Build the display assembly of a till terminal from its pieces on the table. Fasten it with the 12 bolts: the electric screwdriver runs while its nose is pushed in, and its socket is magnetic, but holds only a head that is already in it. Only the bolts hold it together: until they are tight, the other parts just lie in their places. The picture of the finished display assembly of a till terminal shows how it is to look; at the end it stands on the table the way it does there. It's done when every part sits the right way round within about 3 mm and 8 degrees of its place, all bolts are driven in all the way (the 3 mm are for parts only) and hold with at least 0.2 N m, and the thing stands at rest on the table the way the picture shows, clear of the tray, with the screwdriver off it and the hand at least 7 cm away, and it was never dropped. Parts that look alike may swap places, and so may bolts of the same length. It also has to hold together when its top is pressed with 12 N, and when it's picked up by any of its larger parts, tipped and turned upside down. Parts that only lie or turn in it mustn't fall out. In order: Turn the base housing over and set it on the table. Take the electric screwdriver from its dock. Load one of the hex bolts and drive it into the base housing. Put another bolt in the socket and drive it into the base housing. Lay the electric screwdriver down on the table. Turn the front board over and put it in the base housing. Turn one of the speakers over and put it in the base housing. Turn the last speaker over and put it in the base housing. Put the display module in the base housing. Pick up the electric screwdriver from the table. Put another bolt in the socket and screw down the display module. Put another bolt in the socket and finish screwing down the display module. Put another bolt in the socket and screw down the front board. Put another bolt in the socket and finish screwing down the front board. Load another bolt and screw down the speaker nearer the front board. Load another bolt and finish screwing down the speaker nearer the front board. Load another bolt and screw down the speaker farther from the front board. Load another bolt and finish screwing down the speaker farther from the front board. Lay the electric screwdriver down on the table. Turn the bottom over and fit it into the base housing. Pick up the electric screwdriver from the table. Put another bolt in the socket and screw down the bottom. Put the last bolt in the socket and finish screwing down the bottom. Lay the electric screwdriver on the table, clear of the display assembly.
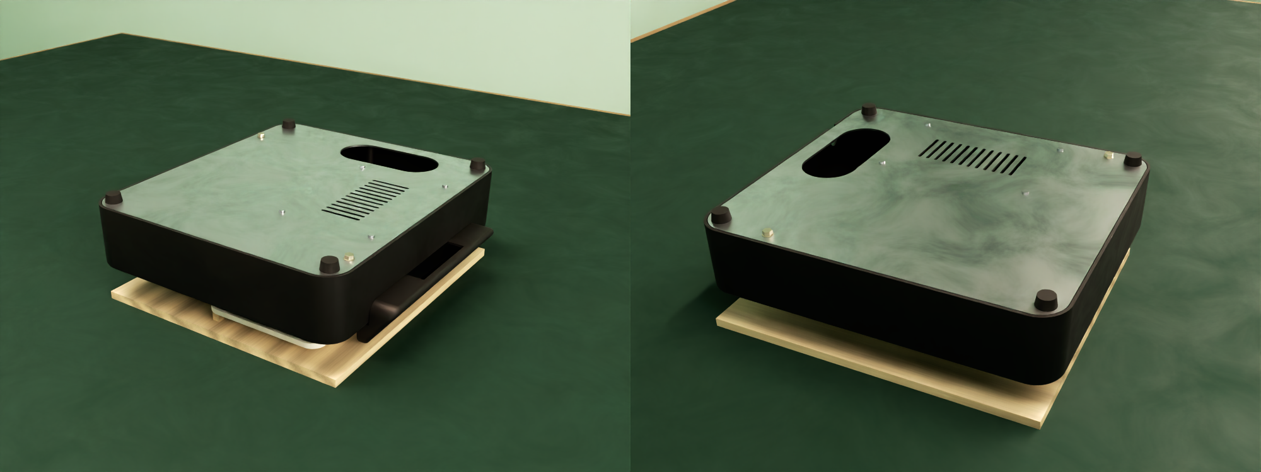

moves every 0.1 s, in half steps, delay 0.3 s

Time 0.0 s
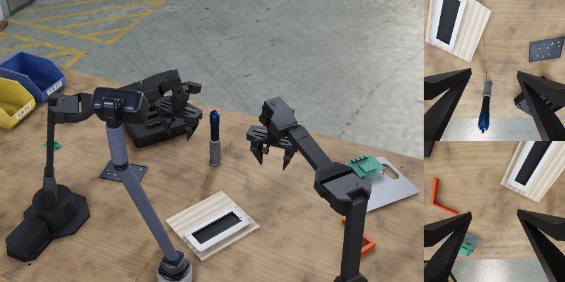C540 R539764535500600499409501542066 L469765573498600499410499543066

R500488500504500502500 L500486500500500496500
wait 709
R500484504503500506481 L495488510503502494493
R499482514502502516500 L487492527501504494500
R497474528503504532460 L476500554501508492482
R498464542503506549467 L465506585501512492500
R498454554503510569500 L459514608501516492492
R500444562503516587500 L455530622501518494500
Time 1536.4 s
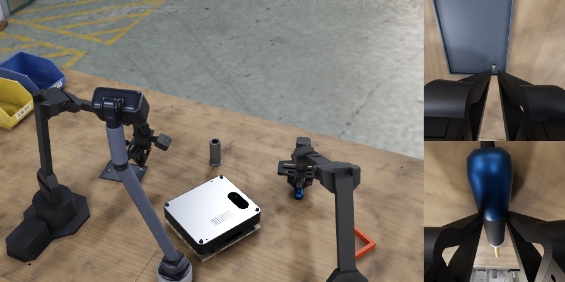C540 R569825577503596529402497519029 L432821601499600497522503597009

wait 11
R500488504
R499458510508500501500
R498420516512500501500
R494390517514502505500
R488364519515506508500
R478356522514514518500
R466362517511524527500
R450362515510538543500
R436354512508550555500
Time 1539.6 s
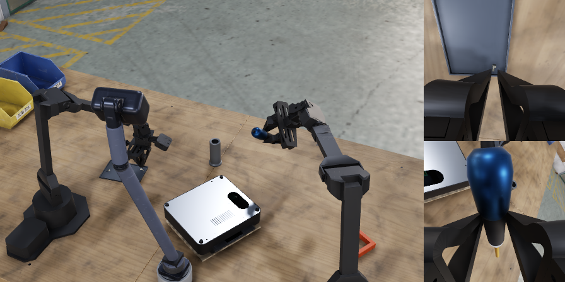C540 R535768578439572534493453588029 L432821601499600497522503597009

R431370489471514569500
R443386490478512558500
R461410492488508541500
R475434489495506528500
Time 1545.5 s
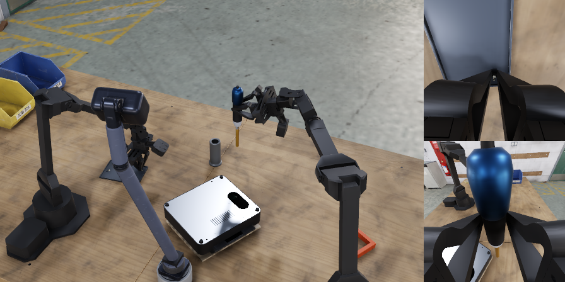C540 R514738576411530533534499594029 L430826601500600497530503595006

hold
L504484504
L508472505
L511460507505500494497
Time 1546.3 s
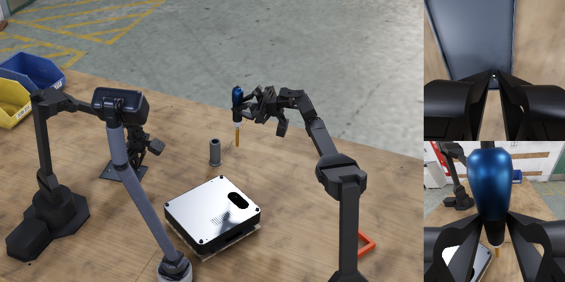C540 R514738576411530533534499594029 L427824601500600497530503595009

hold
hold
hold
hold
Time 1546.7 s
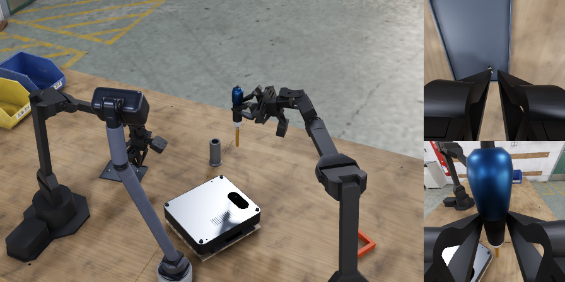C540 R514738576411530533534499594029 L430822601500600497531503595009

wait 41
L509486507504498496500
L508490505502490496500
L506494503502482498500
L504498500502468500500
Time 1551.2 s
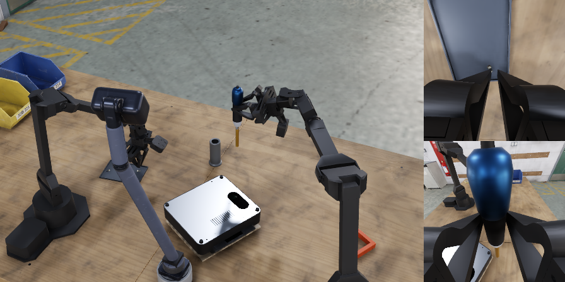C540 R513738576411530533534499594029 L430821601500600497531502595009

L502500496500456500500
L503502494500446502500
L503504494500444502500
L503506494500452500500
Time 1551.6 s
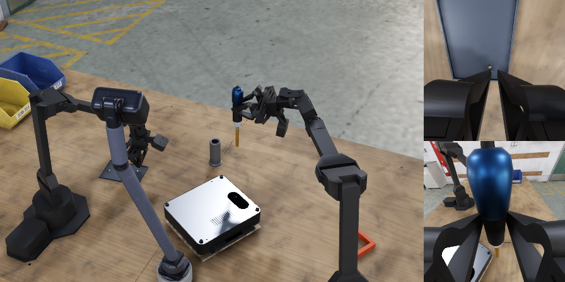C540 R513738576411530533534499594029 L430821601500600498518502598009

L502510496500464500500
L500514500
L500518500500490500500
L500516500
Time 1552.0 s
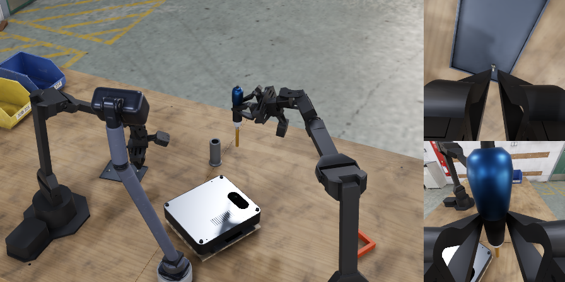C540 R513738576411530533534499594029 L430822600500600497487503599009

L500514500
hold
hold
hold
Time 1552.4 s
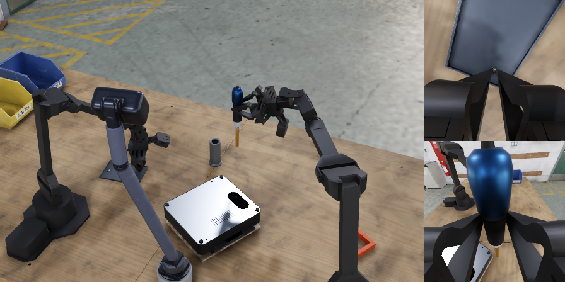C540 R513738576411530533534499594029 L430825600499600497481503598009

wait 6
L500500502500498498491
hold
hold
L500500504
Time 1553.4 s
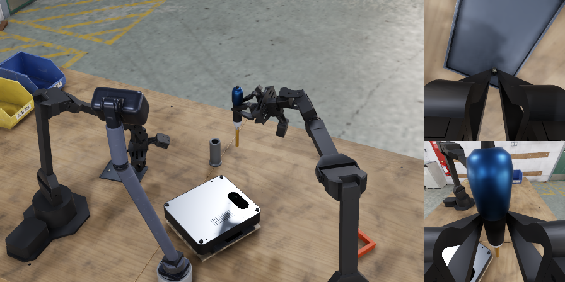C540 R513738576411530533534499594029 L430826600499600497481503598009

hold
hold
hold
hold
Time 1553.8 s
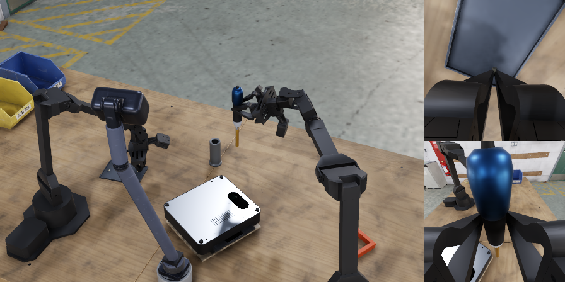C540 R513738576411530533534499594029 L430826600500600497481503598002

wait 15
R499458490
hold
hold
hold
hold
hold
hold
hold
hold
hold
hold
hold
hold
hold
hold
L500496504
L506472505502498496500
L511446507503496494500
L530434501495484491500
L555434498483468486500
L578444486470450481500
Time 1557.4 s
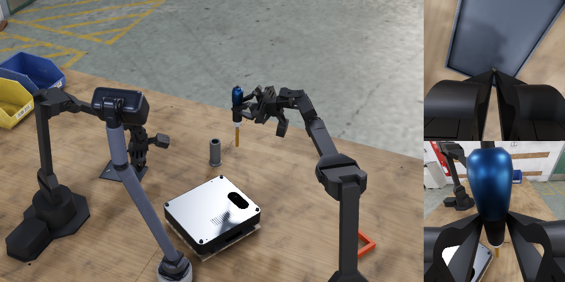C540 R513738576411530533534499594029 L430825599499600496481504598002

L597450480458434478500
L611452473446422476500
R499458490 L621448472436414475500
L628442471430412479500
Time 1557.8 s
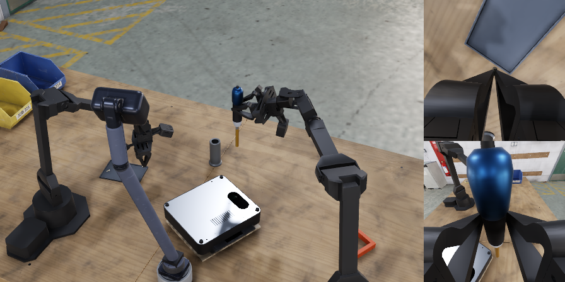C540 R513738576411530533534499594029 L437817597507599486463516592002

L632436471426412480500
L634434469421416484500
L634432469417418485500
L634432469413422487500
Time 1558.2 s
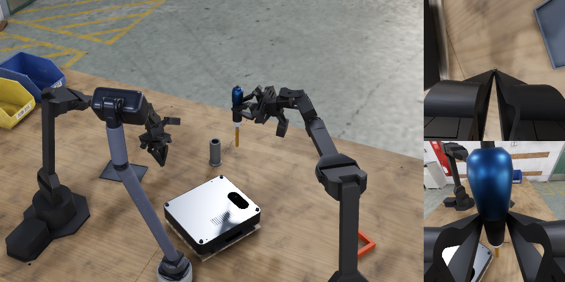C540 R513738576411530533534500594029 L455811592529587461429547553002

L634430471411426489500
L633428475406430490500
L633428479404434490500
L629428481402438492500
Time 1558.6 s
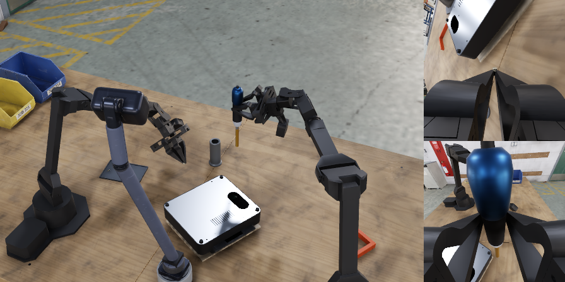C540 R513738576411530533534500594029 L475803586556562445421560488002

L622428482402444492500
L610432485408450491500
L598438488421458490500
L579446492437466491500
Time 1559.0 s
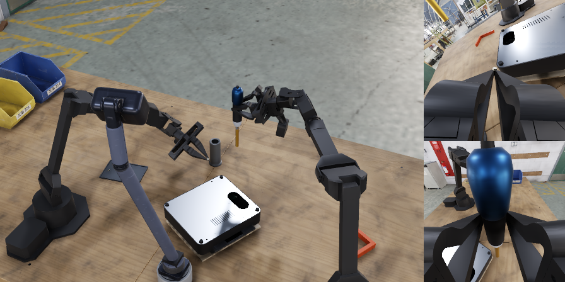C540 R513738576411530533534500594029 L494794582577531445437538432002

L561450496451474491500
L544436499469484491500
L532420499485490488500
L524418498
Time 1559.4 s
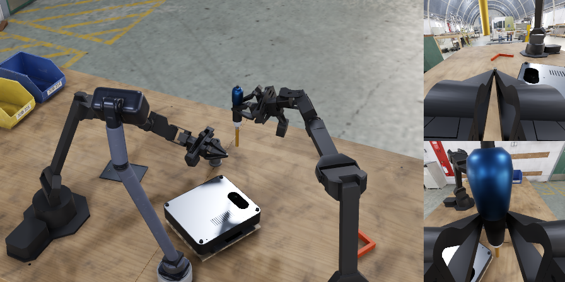C540 R513738576411530533534500594029 L509787578589507456455503411002

L516420498
L511424495
hold
hold
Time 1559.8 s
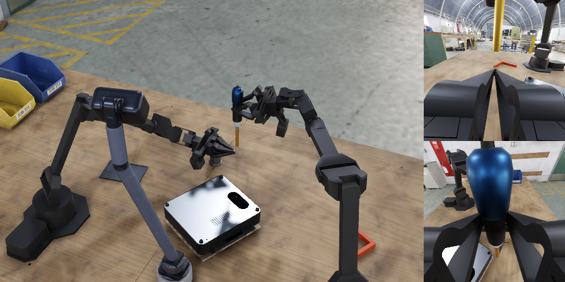C540 R513738576411530533534500594029 L514783578592502460461493408002

hold
hold
hold
hold
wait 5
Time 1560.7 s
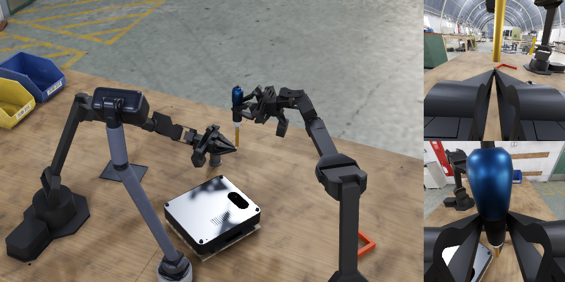C540 R513738576411530533534499594029 L514780578592501461461493408002

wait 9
L502448498
L502444496
L503440494
L503438492
L503434490
L503432492
L503432494
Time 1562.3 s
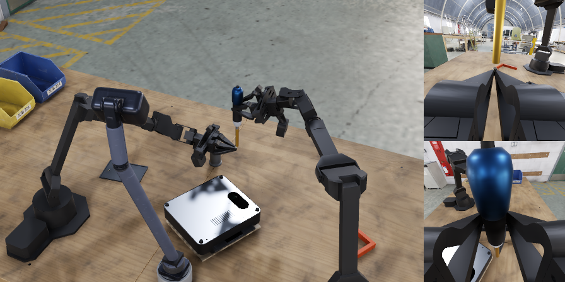C540 R513738576411530533534499594029 L515779577592502461461493408002

L502432496
L503430494
L505428492
R499460490508500505500 L505428492
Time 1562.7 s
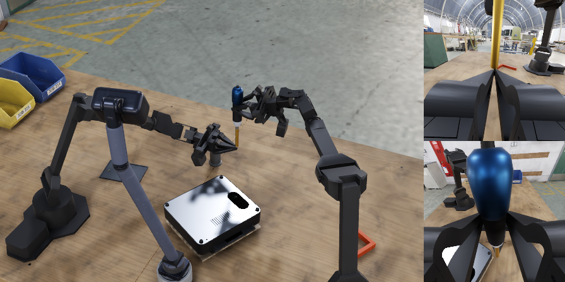C540 R513738576411530533534500594029 L515778577592502461461492408002

L505428492
L503428494507502489500
L502430496507502491500
L500430496509502493500
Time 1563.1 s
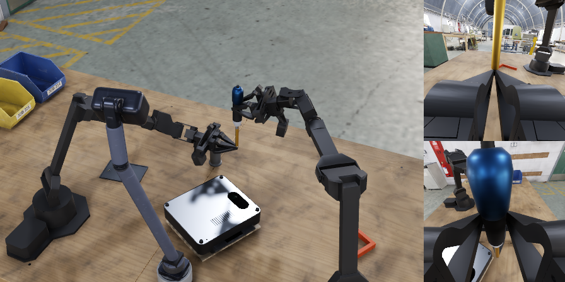C540 R514738576410530533535500594029 L515778577592503461461492408002

L500430498509500493500
L498430498509500493500
hold
hold
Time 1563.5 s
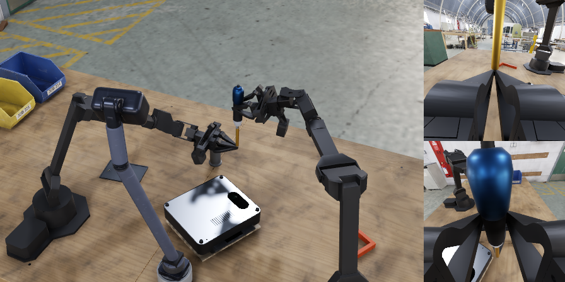C540 R514738576410530533535500594029 L515778577592506460461492408002

L500430498
hold
hold
hold
hold
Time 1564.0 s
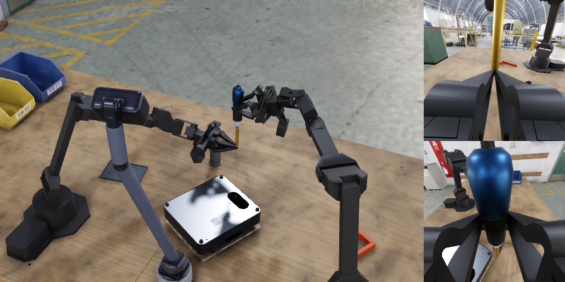C540 R514737576410529533535500594029 L515778577591509460461492408002

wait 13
R497466488 L500430498
R501470488 L498426498
R505478486 L496422496
R505490486 L495410493
R507500489 L493400491
R505502490 L496398496
R503500494 L500402498
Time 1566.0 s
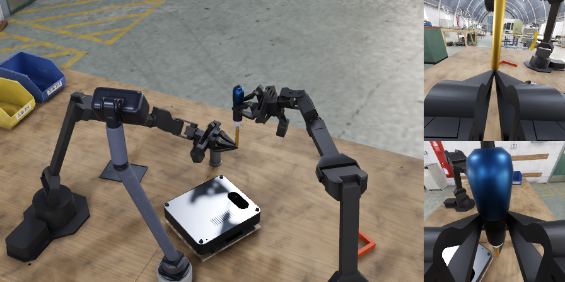C540 R514738576410529533534499594029 L515778577591509461461492408001

R498488498 L498412498
R494474499 L496424496
R492470499 L496428496
R490472499 L498432496502500482500
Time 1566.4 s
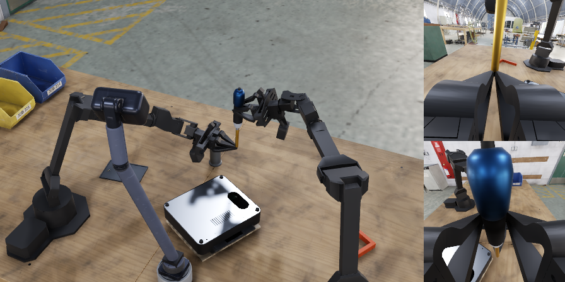C540 R514739575410527533534498594029 L515778577591511460461491408002

R490474499
R490472497 L499442494
L499444494
hold
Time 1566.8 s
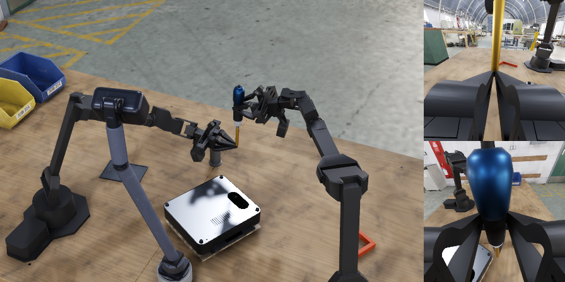C540 R514737576410528534535499594029 L515776577592509461461493408002

hold
hold
hold
hold
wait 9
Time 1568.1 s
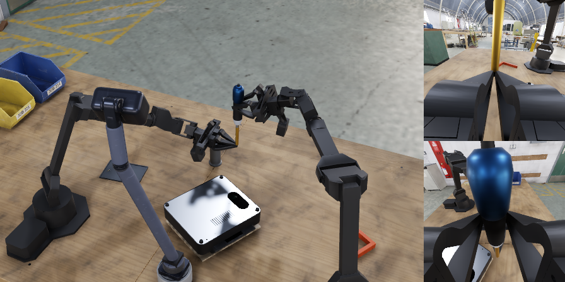C540 R514737576410529534535499594029 L515776577592508461461493408002

hold
hold
hold
hold
L499448492
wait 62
L499450492503502488514
R495476493 L499452492503502490509
R494474495 L498454496
R492472495504500504500
R494470495
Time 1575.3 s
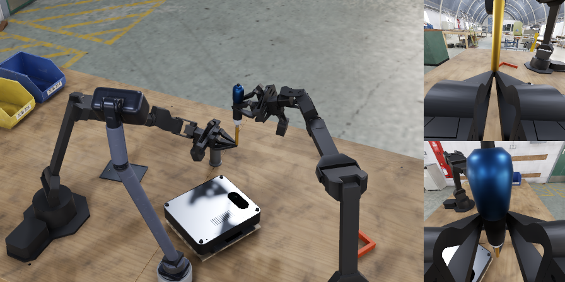C540 R514736576410529534535499594029 L515776577592508461461493408006

R494460481508498505500 L487460505503500492500
R492444461510498505500 L471466511
R488442444510496505500 L453474503502506500500
R485440432 L441482486499512510500
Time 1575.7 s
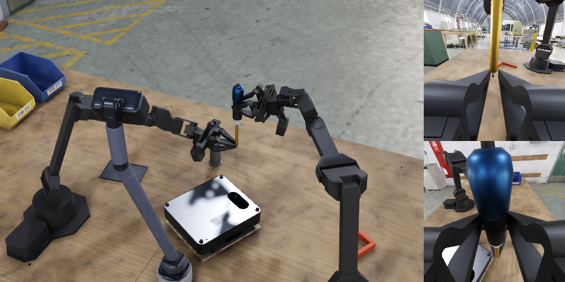C540 R514736576410529534535499594029 L515776577592508461461494408011

R483444428511496507500 L430492457496522524500
R481456430511494507500 L423502424495534534500
R483466430509494507500 L414510401496542544500
R481470428508494505500 L406516394497544548500
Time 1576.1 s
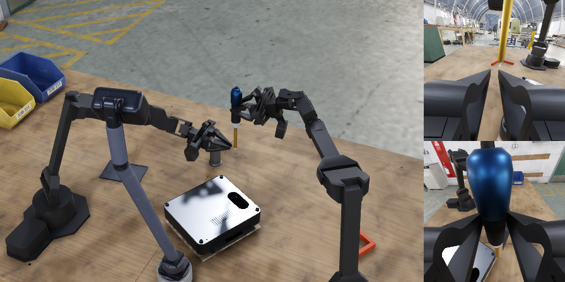C540 R512736571410529532533499594029 L509778577590512457458490410011

R480470422508494505500 L404518394499540552500
R476472417508494505500 L404520396502536555489
R471474409509492507500 L406520400508530559500
R470478402507492507500 L406522400512528560500
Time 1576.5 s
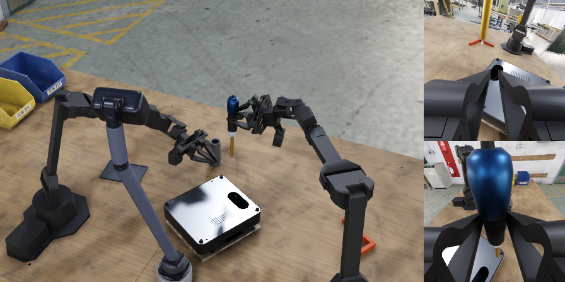C540 R509738562409529529530499595029 L495784563573531439446471421011

R468480396507492507500 L413518409514524556500
R467482394505492507500 L420516419515520550500
R465486390505490507500 L438520439512516539500
R465492388505490507500 L456532459509510529500
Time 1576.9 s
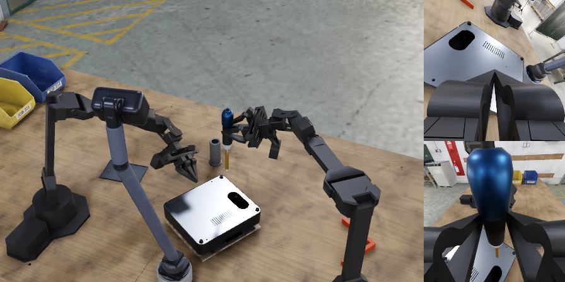C540 R504741550408529525526499597029 L481791547546554430448452429000

R464496384506488505500 L474534477506506517500
R464498380506488505500 L487532491
R464500376505488507500 L496526498
R464502378503488506500 L500514500500500500500
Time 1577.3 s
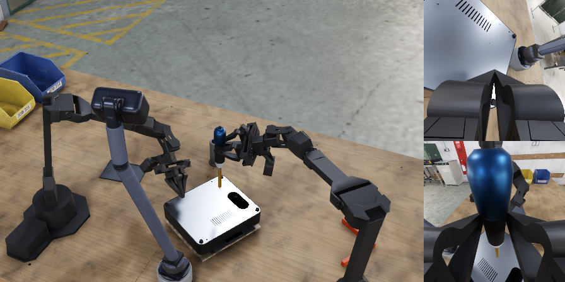C540 R498745534406529520520500598029 L471796537526567430455445430000

R469508392501492506500
R473514411500494504500
R482524442
R487532471502500504500
